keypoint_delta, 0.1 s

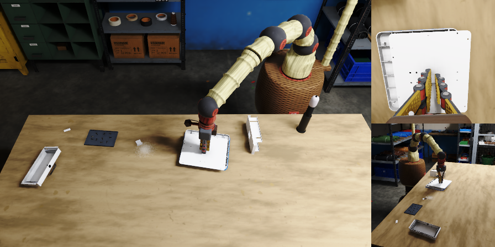R 87 1083 799, 0 100 1, -17 1 -98, 7. Base. Camera 1893, 0 75 66, 100 0 0

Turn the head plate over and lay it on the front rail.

R501498506499500493501500507 B500500500
